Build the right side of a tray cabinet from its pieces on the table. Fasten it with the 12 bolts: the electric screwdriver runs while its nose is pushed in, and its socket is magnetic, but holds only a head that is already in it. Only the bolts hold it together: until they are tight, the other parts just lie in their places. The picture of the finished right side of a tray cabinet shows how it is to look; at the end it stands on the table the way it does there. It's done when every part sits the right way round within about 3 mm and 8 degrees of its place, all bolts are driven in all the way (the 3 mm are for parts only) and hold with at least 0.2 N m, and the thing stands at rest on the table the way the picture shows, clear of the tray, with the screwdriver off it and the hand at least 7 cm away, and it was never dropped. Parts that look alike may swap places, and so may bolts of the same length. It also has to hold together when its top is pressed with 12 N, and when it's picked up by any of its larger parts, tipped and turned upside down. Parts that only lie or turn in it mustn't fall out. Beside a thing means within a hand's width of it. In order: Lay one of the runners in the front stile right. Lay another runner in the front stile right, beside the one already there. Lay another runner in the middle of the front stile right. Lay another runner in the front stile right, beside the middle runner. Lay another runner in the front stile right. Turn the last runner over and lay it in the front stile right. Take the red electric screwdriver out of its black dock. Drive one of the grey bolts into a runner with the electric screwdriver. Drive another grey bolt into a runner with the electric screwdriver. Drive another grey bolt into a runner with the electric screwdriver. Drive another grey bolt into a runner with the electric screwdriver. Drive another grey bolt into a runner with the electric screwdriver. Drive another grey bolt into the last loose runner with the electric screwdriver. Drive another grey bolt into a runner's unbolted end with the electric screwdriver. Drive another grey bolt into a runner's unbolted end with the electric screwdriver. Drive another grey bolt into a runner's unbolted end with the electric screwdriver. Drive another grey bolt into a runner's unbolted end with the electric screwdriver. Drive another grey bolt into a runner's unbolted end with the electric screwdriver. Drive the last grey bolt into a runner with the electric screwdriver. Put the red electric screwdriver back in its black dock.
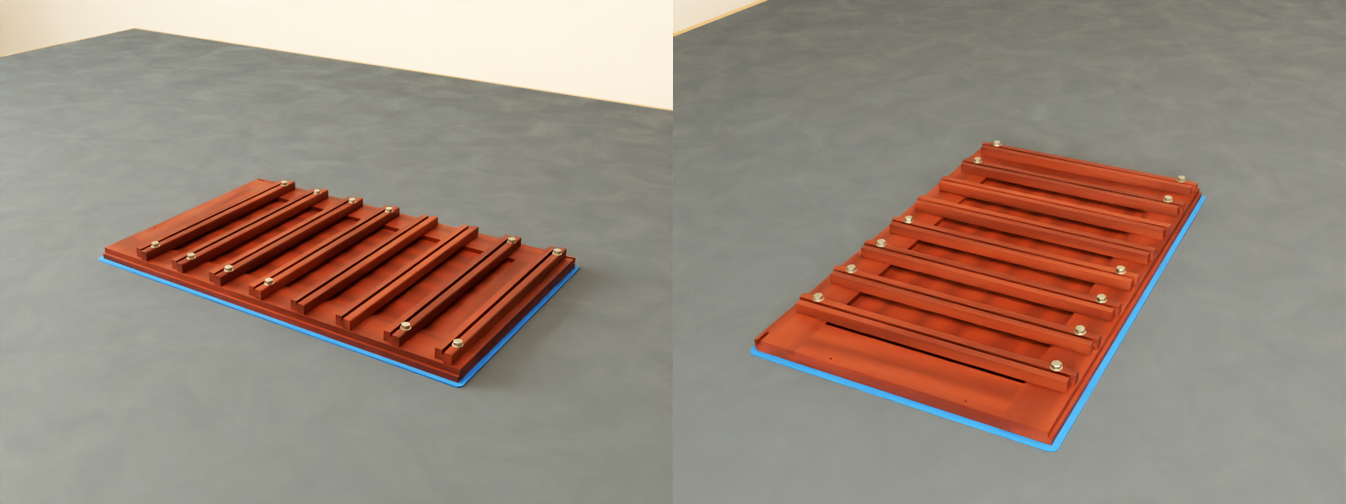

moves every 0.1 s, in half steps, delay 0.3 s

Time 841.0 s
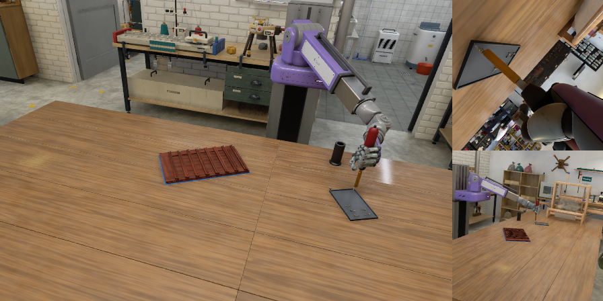C531 R607630463406511468533518408000t536564603i519531574m505529574r492526568l480528566e636607526

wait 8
R499496504501502499500
R500496506501506499500
R501496510500508500500i501500496
R500496511499508499500
hold
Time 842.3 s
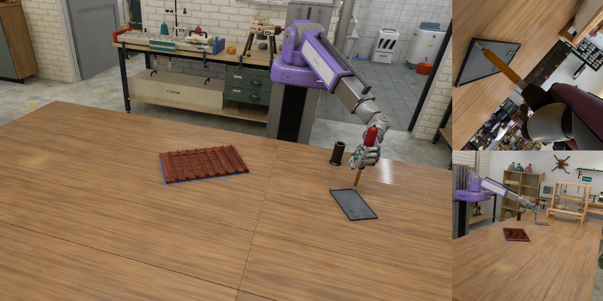C531 R607629464405510470532519407000t536564603i519531574m505529574r492526568l480528566e636607526

R499496504
hold
hold
hold
hold
Ri501499497l502501485
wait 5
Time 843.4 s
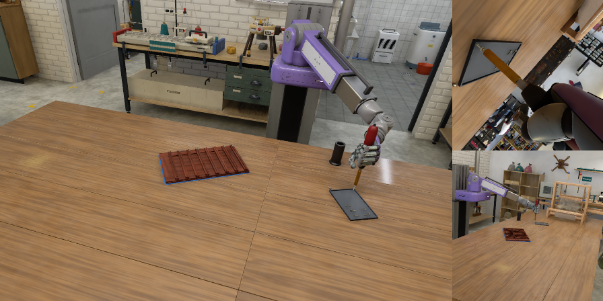C531 R607629465404510473529518406000t536564603i519532574m505529574r492526568l480528566e638607526

R499498501
R497500503r499500499
R497502503i501498496
hold
R497500500
R497502500
hold
R499500501
R499500501
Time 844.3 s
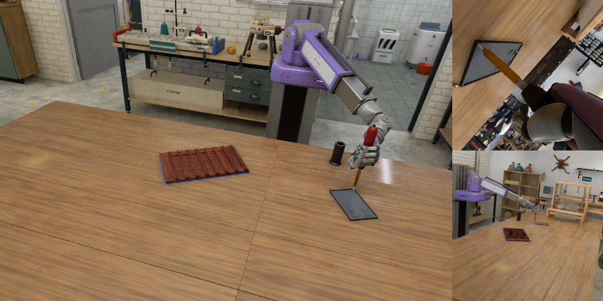C531 R607630465404510473529518406000t536564603i519531574m505529574r491526568l480528566e637608526

Rr500500498
R497500503i501499496l502501486
hold
R499500501
Rr501500499
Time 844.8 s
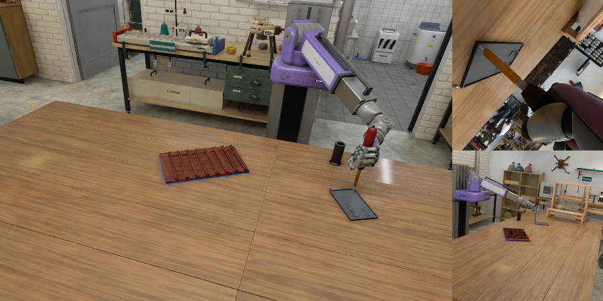C531 R607631465404511473529518406000t536564603i519531574m505529574r491526568l480528566e637608526

hold
R499500501
hold
hold
Ri500500496
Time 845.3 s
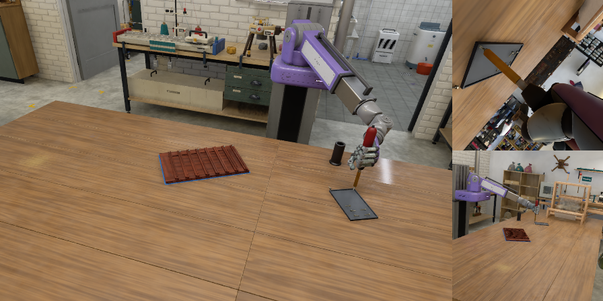C531 R607631465404511473529518406000t536564603i519531574m505529574r492526568l480528566e637608526

hold
Rr499499499
hold
Ri501499497
R499496501
R499490501
R499486501r500500498
R497486500
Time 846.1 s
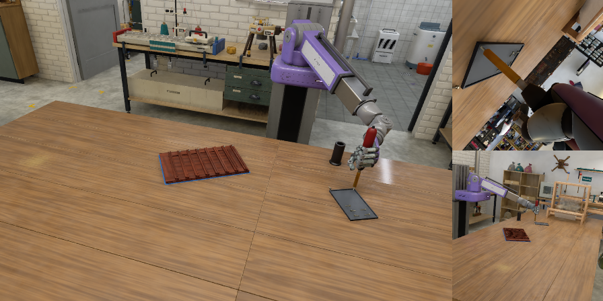C531 R607631465404510473529518406000t536564603i519532573m505529574r491526568l480528566e637608526

R496490499
hold
Rr500501499
hold
hold
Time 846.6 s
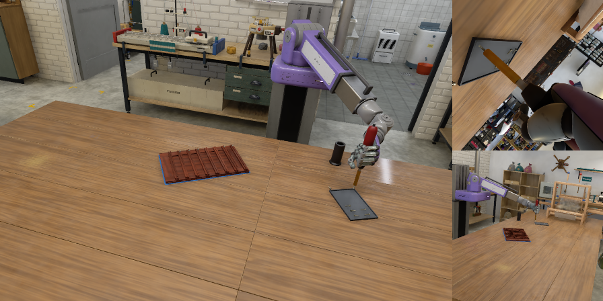C531 R606629464404510473529518406000t536564603i519532573m505529574r492526568l480528566e637606526

Ri501499497
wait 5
R499496501r500499498
R499492501
R497488500
R489482500501504499500r500500499
R473478498501506499500
R445478492501512499500
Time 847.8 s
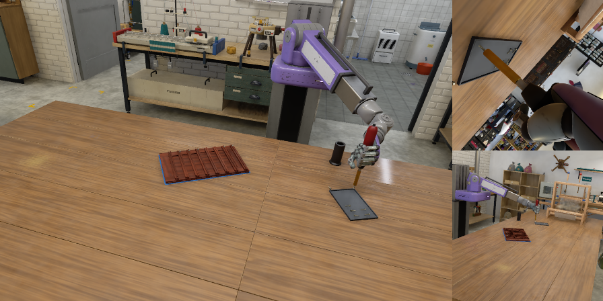C531 R606629464404510473529518406000t536564603i519532574m505529574r492526568l480528566e637606526

R417480486500518500500
R397482485500524500500
R393482490499526499500
R393480495500526497500
R390480498501526499500
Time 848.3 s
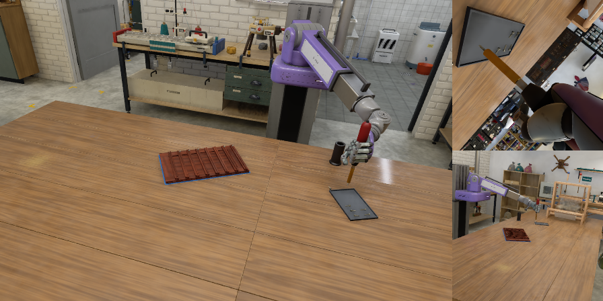C531 R596625463402510481521519404000t536564603i519532574m505529574r492526568l480528566e631603521

R392484504500526500500i502499497
R392486509500526500500
R394484514500526500500
R391480514500526500500
R391482514499526499500i501499496r499500499
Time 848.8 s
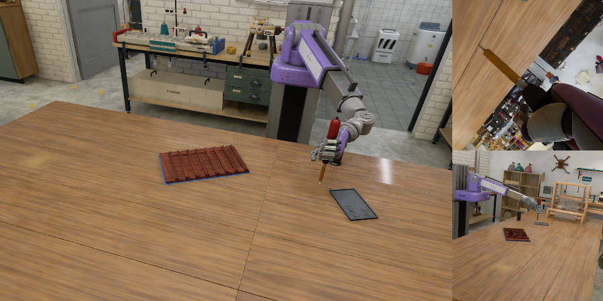C531 R567621462401510505497519402000t536564603i519531574m505529574r492526568l480528566e611599510

R385486516499526499500
R388492519500526497500
R391496525501526499500i500499496
R392498529500526500500
R389498535500526500500
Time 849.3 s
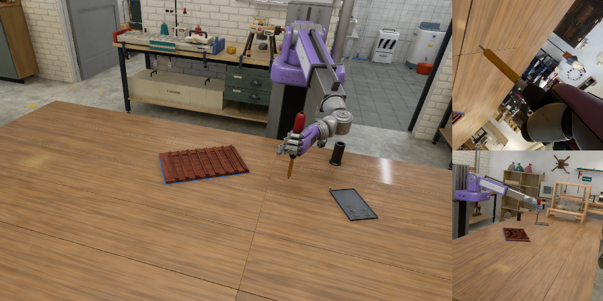C531 R542618466404510525478519404000t536564603i520531574m505529574r491526568l480528566e596597504

R390496539499526499500
R395496543499526499500
R396496548500526500500r500500498
R396496548500526500500
R396500550499526499500
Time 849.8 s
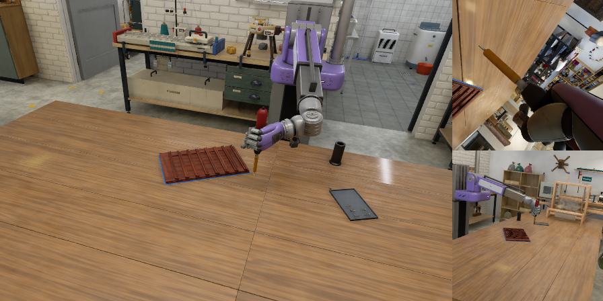C531 R515618474412510546457520412000t536564603i519531573m505529574r491526568l480528566e574597500

R403502552499526499500
R404502559500526500500
R403500563500526500500
R404500568499526499500r501500499
R411500569499524499500
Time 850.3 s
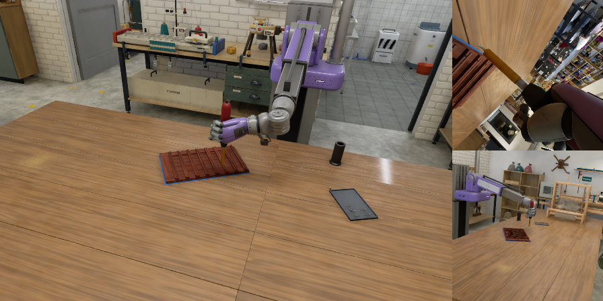C531 R488618488426510566436520425000t536564603i519531573m505529574r491526568l480528566e547598499

R414502572499524499500
R417504572500526500500
R418506571500526500500
R421508568499524499500
R430508565499522499500r499500499
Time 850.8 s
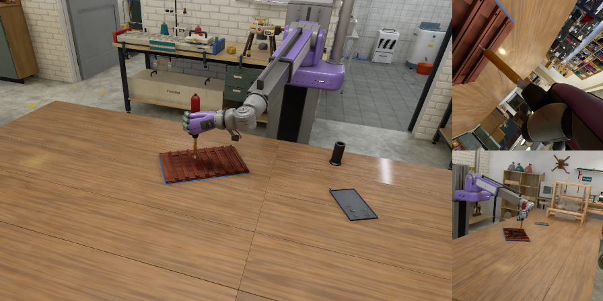C531 R468619504440510579423520439000t536564603i519531573m505529574r492526568l480528566e529599503

R439510561499520499500
R461516543500514500500
R480522522
R493520507
R497512503499500499500
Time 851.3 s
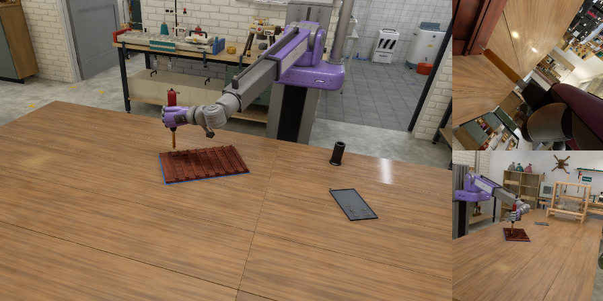C531 R450622521458510590412521457000t536564603i519531573m505529574r492526568l480528566e508601508

R500504500
R501500501497500500500l502501486
R501498501
hold
hold
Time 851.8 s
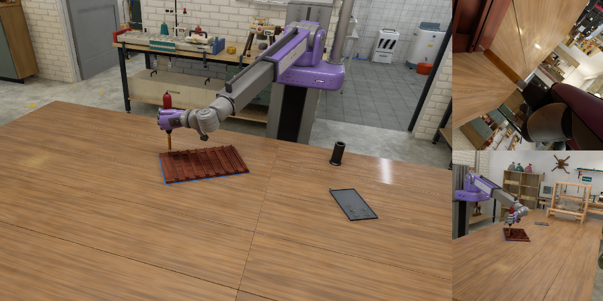C531 R447626523461510591411521459000t536564603i519531573m505529574r492526568l480528566e504605509

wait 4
Ri501499497
Rr500500498
R501496504
R501498507
R503498511
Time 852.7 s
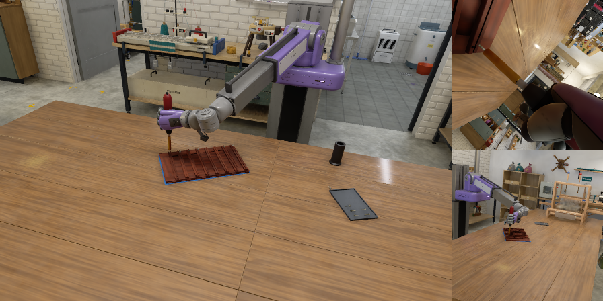C531 R447626523460510591411521459000t536564603i519531574m505529574r492526568l480528566e505605509

R504498513499500501500
R504496510
hold
hold
hold
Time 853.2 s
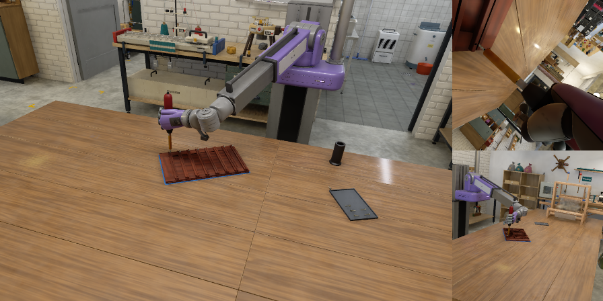C531 R447626525460510591411520459000t536564603i519531574m505529574r492526568l480528566e505606511

hold
hold
hold
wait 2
R501498501
hold
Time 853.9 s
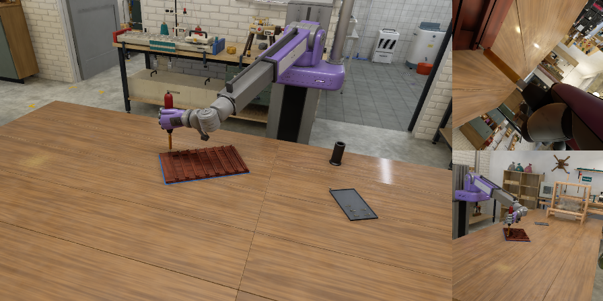C531 R447626525460510591411520459000t536564603i519531574m505529574r492526568l480528566e505606511

R501500501
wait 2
R501498504r500500499
R501500504
hold
R501498501
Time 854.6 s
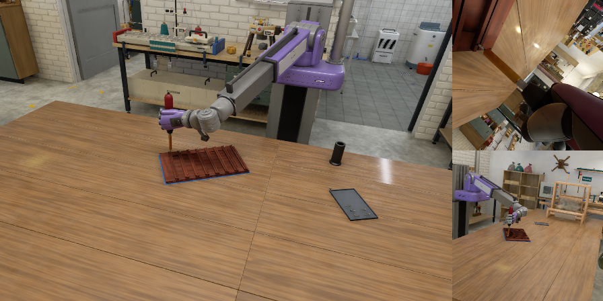C531 R447627525460510591411520459000t536564603i519531574m505529574r492526568l480528566e505606511

R501498501
hold
R501500501
hold
hold
hold
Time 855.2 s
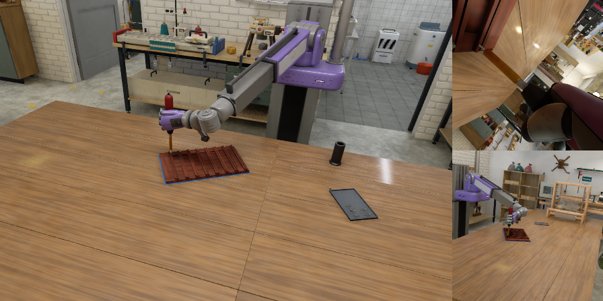C531 R447628526460510591411520459000t536564603i519531574m505529574r492526568l480528566e505607511

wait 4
R501498501
hold
hold
R501498501
R501500501
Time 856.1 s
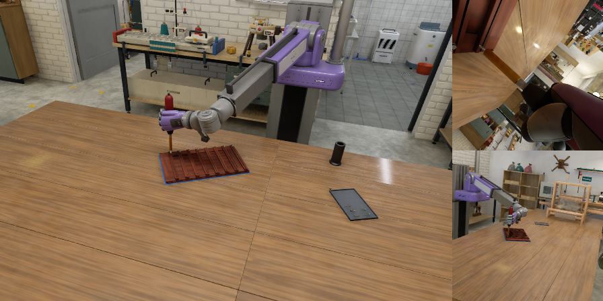C531 R448628525460510591411520459000t536564603i519531574m505529574r492526568l480528566e505607511

hold
Rr499500499
hold
R500498503
hold
R501500501
hold
R501498501
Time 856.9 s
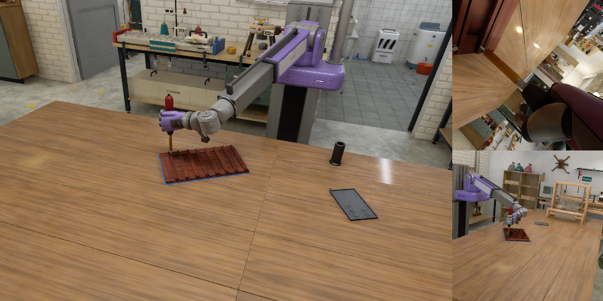C531 R447629526460510591411520459000t536564603i519531574m505529574r491526568l480528566e505607511

Rr500500499
R500498503
hold
R501500501
hold
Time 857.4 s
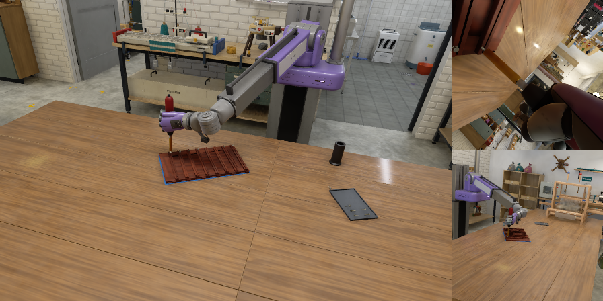C531 R448629525460510591411520459000t536564603i519531574m505529574r491526568l480528566e505608511

Ri501500496l502501487
Rr501500498
R500498503
R500500503
hold
R501498501
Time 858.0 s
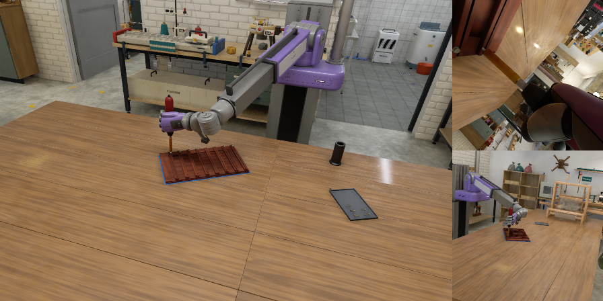C531 R448629525460510591411520459000t536564603i519532573m505529574r492526568l480528566e506608511

Ri500499497r499500499
R501498501
R500500500
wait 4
R501498501i501498497
hold
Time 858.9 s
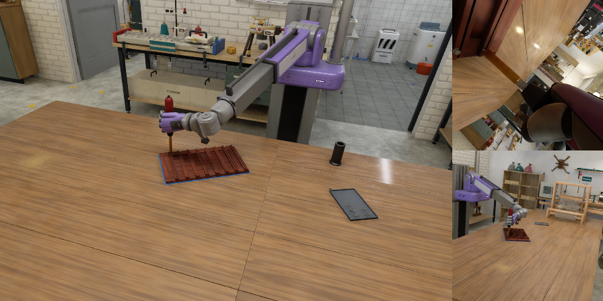C531 R447630525460510591411520459000t536564603i519532574m505529574r491526568l480528566e505609511

hold
hold
Ri501499496
hold
hold
Rr500499498
R501502501
hold
R500504503l502501487
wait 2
R500504500r501500499
hold
Ri502500496
hold
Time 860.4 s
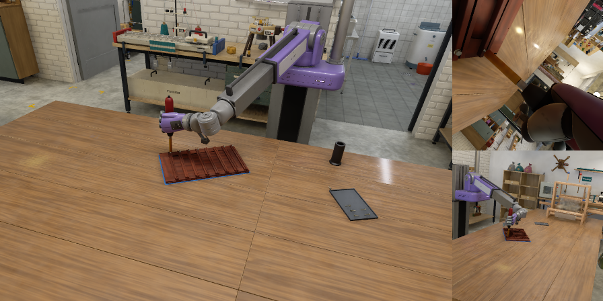C531 R447630526460511591411520459000t536564603i519531574m505529574r491526568l480528566e505609511

R500504503
Rr500501499
Ri501499496
R500504500
Rr499500498
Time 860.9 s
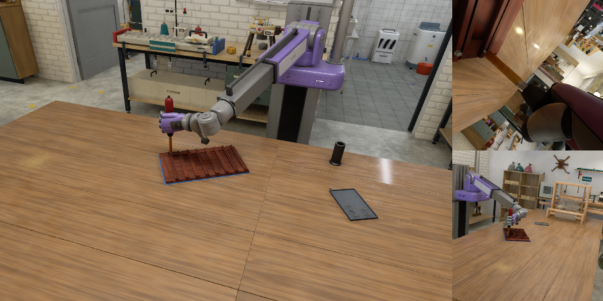C531 R447631526460511591411520459000t536564603i520532574m505529574r492526568l480528566e505609511

hold
R501504501
R501506501
Ri500499496
hold
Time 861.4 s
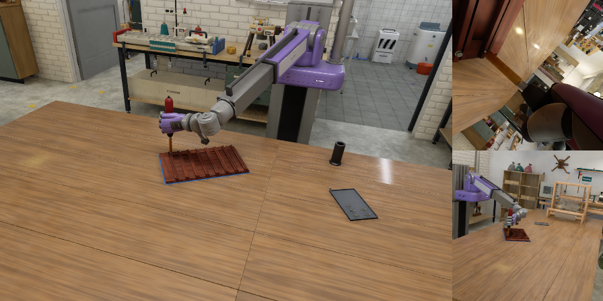C531 R447631526460511591411520459000t536564603i519532574m505529574r491526568l480528566e505609511

hold
hold
Rr501500498
hold
R499504501
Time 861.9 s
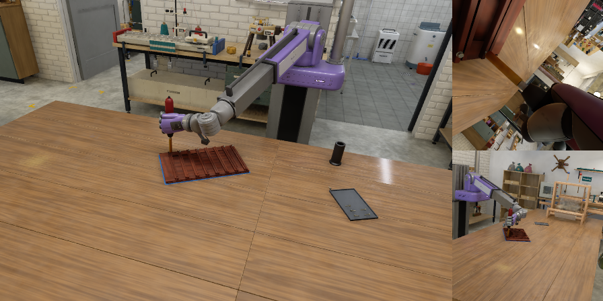C531 R447631526460511591411520459000t536564603i519532573m505529574r491526568l480528566e505609511

hold
hold
R501504501r500499499
hold
hold
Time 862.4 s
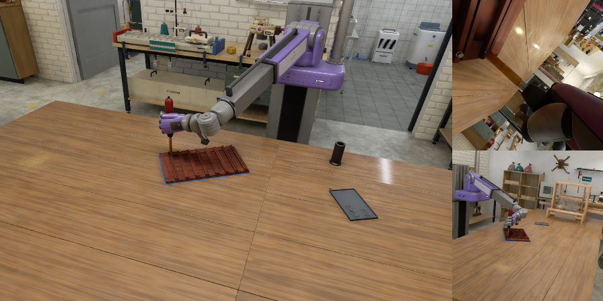C531 R447631526460511591411520459000t536564603i519532573m505529574r492526568l480528566e505609511

hold
R500506500
Ri501498496
hold
hold
